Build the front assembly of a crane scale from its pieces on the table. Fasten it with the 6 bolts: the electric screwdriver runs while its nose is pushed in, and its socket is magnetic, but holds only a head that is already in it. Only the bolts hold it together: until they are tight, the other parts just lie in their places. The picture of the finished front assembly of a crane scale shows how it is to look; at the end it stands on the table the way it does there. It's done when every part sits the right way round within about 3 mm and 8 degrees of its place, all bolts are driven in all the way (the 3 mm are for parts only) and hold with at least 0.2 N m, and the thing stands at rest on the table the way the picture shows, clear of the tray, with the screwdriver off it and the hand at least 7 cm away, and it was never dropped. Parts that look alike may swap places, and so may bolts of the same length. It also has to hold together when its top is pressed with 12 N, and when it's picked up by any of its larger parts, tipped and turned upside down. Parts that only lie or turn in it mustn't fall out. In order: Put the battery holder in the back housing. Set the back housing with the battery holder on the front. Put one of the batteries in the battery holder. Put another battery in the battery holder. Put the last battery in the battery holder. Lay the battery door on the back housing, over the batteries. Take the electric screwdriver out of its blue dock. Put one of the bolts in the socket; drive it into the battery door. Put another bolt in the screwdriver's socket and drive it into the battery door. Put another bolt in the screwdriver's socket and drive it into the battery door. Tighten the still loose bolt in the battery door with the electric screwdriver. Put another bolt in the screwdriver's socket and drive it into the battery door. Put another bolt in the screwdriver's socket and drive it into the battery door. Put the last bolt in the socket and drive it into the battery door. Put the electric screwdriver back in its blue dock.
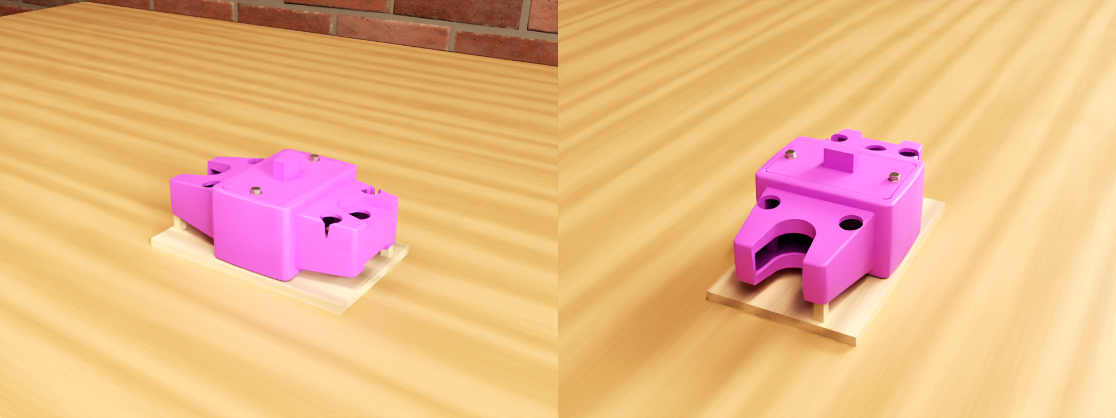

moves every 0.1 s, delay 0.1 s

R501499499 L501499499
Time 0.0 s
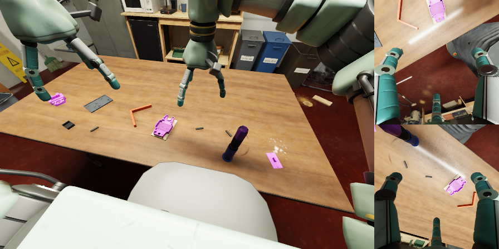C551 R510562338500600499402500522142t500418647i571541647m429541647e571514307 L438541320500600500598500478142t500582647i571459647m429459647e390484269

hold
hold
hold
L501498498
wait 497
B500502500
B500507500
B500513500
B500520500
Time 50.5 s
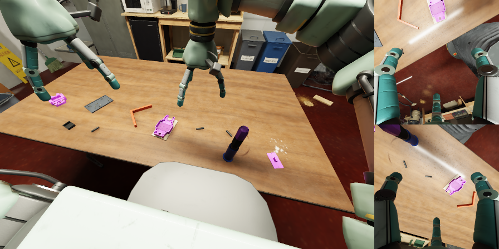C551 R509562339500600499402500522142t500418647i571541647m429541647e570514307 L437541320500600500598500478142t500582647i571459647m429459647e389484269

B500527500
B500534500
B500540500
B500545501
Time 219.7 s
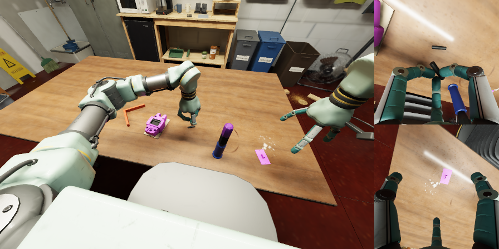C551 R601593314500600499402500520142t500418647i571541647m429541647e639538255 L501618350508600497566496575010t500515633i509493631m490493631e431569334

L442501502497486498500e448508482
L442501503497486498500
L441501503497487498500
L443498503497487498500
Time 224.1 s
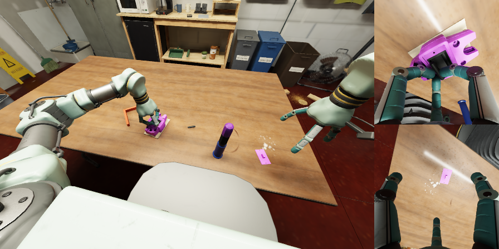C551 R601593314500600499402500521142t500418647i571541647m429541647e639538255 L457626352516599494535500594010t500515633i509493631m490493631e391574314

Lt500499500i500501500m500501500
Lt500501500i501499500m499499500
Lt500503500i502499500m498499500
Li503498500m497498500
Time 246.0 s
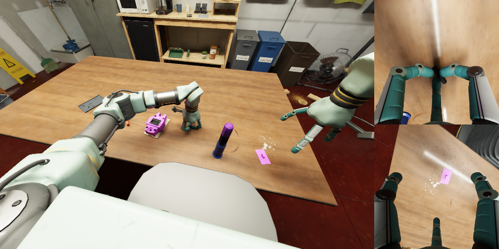C551 R601593314500600499402500521142t500418647i571541647m429541647e639538255 L504640356499600501480499598012t500515632i512493631m489493632e437580333

hold
hold
hold
hold
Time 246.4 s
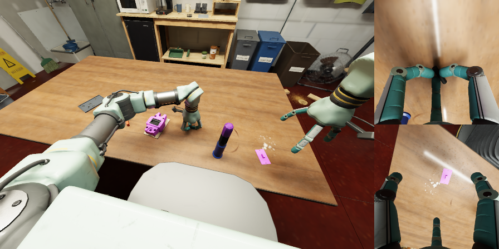C551 R601593314500600499402500521142t500418647i571541647m429541647e639538255 L504640356499600501480499598011t500514632i511493631m490493631e437580332

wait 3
L499497499
L499494499
L499487499
L499480499
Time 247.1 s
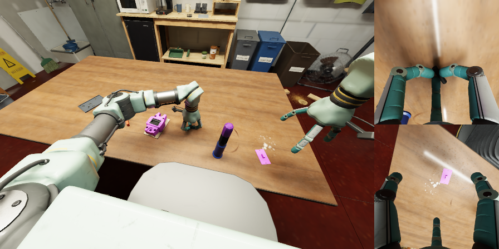C551 R601593314500600499402500521142t500418647i571541647m429541647e639538255 L504639356499600501480499598011t500514632i511493631m490493631e437579333

L500477499
L500480498
L500486499
L499493499
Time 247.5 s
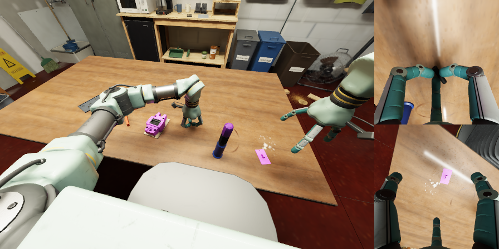C551 R601593314500600499402500520142t500418647i571541647m429541647e639538255 L504632356499600501480499598011t500514632i511493631m490493631e437575334

hold
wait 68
L499497499
L499494499
L497489500500501500500
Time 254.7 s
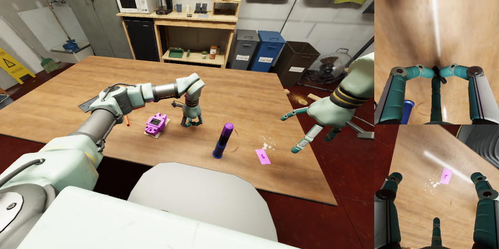C551 R601593314500600499402500521142t500418647i571541647m429541647e639538255 L504631356499600501480499598011t500514632i511493631m490493631e437574334

L492484500500503500500
L483481500500506501500
L472481499500509501500
L462482500500512502500
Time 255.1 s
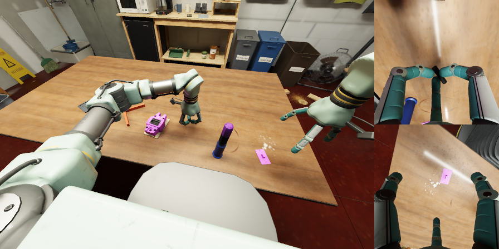C551 R601593314500600499402500521142t500418647i571541647m429541647e639538255 L501626356499600501483499599011t500514632i511493631m490493631e434570335

L453485499500515503500
L448487500500517503500
L445489500500518504500
L445491500500518504500
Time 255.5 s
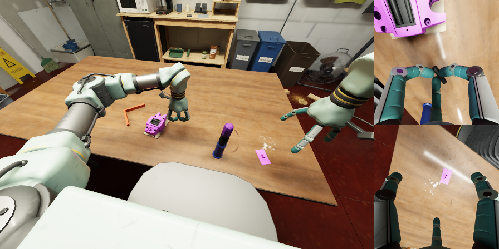C551 R601593314500600499402500520142t500418647i571541647m429541647e639538255 L483620356495600502504498600011t500514632i511493631m490493631e417562331

L445492500500517504500
L447495500500516503500
L452496500500515503500
L462501499499512503500
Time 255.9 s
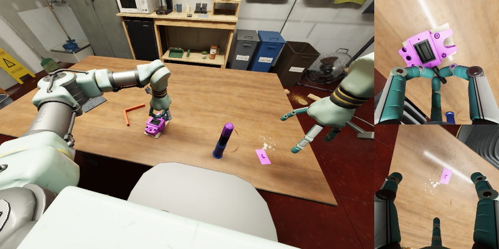C551 R601593314500600499402500521142t500418647i571541647m429541647e639538255 L463618356492600504526498597010t500514632i511493631m490493631e402557325

L475506499500508502500
L486510499500505502500
L494511499500502501500
L499508499
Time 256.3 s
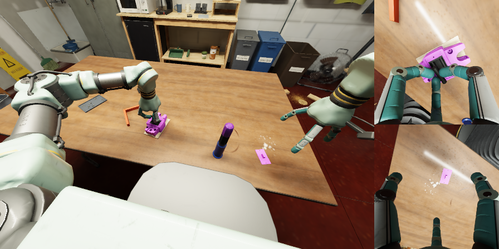C551 R601593314500600499402500521142t500418647i571541647m429541647e639538255 L455620356490599504535500593010t500514632i511493631m490493631e398557322

hold
L500500499
hold
hold
hold
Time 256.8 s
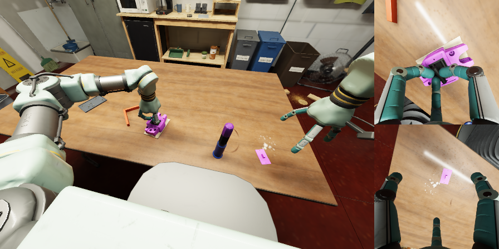C551 R601593314500600499402500521142t500418647i571541647m429541647e639538255 L454622356489599504536500593010t500514632i511493631m490493631e398558322

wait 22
L500501499
L501505500
L501509500501500500500
L501510500
L501508500
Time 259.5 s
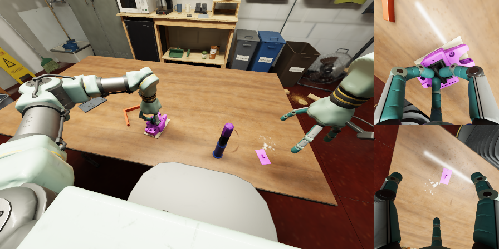C551 R601593314500600499402500521142t500418647i571541647m429541647e639538255 L455625356489599505536500593010t500514632i511493631m490493631e398559322

hold
L500502499t500498499i499502499m501502499
Lt500500499i501500500m498500500
Lt500503500i504499501m495499501
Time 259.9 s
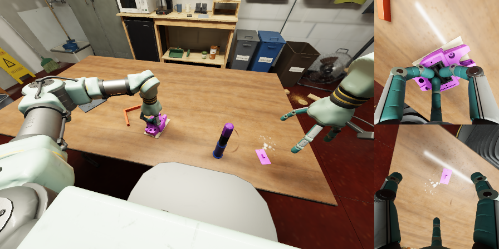C551 R601593314500600499402500521142t500418647i571541647m429541647e639538255 L455627357489599505536499593010t500514632i511493631m490493631e398561322

Lt500504500i505498501m494498501
Lt500503501i505499501
Li502499501
hold
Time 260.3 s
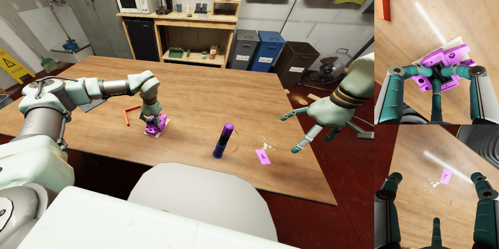C551 R601593314500600499402500521142t500418647i571541647m429541647e639538255 L455627357489599505536499593020t500518632i515491632m485491632e398561322

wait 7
Lt500501500i501499500m499499500
L499497501499500498500t500504500i504498500m497498500
L499495505498500495500t500501500i501499500m499499500
L499495508497500492500t500507500i506497500m494497500
L500496508497500491500
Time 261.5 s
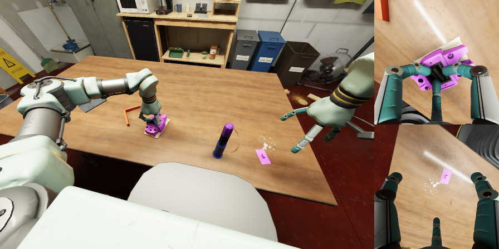C551 R601593314500600499402500521142t500418647i571541647m429541647e639538255 L455626358493600503536499593025t500521633i518490633m482490632e398561322

L500499505497500493500
L500502502
L501503499
L502501498
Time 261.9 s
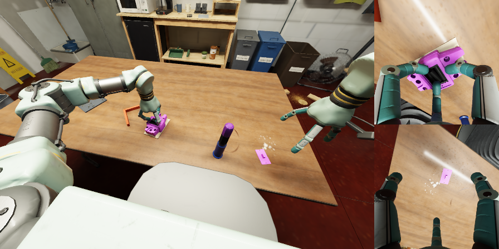C551 R601593314500600499402500521142t500418647i571541647m429541647e639538255 L455627360500600500536500593036t500526633i522487633m478487633e396562321

L503499497
L503498497
L504499498
L504499498
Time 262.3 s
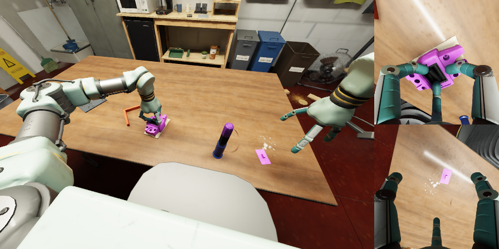C551 R601593314500600499402500521142t500418647i571541647m429541647e639538255 L456627359500600500536500593036t500526633i522487633m477487633e397563321

L503497498
L501494498
L501488498
L500480498
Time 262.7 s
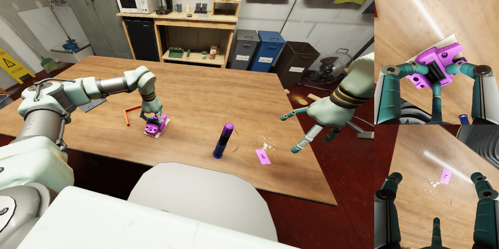C551 R601593314500600499402500521142t500418647i571541647m429541647e639538255 L458626359500600500536500593036t500526633i522487633m477487633e397562321

L500472498
L501467499
L501474499
L501485499
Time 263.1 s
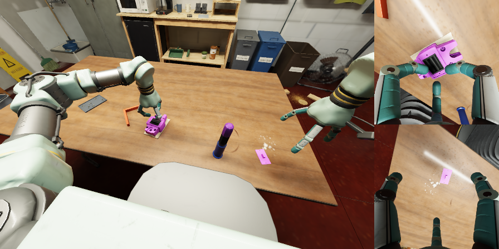C551 R601593314500600499402500520142t500418647i571541647m429541647e639538255 L458616358501600501536499593036t500526633i522487633m477487633e397558322

hold
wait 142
Rt500502500i498499500m502499500
R498501499t500505502i493496503m507496503
R497504499500501500500t500515504i480489505m520489505
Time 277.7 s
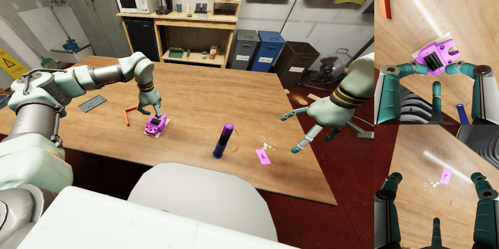C551 R601593314500600499402500521142t500419647i570540647m430540647e639538255 L458614358500600500536500593036t500526633i522487633m477487633e397556322

R495510500500503500500t500525505i468482505m532482505
R493514500500504500500t500530503i461478501m539478501
R490518500500505500500t500522500i472483498m528483498
R489519501501505500500t500518497i479487494m521488494
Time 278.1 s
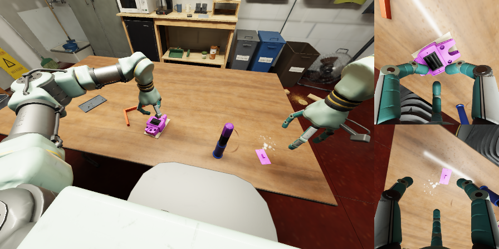C551 R600596314500600499403500523086t500443652i541524652m459524652e639540256 L458614358500600500536500593036t500526633i522487633m477487633e397556322

R488521501500505500500t500520492i481489488m519489488
R489522501500505500500t500522490i482490487m517490487
R489522501500505500500t500522490i486492489m514492489
R490521501501505500500t500514490i494496491m507496491
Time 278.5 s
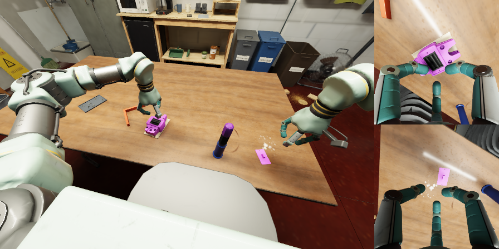C551 R595604315500600499404500530027t500469645i515508641m485509641e638544259 L458614358500600500536500593036t500526633i522487633m477487633e397556322

R490520501501505500500t500505494i501501495m499500495
R490519501500505500500t500499495i507504497m493504497
R490520502500505500500t500495497i511507499m489506499
R491522502500505500500t500490501i507504500m493504500
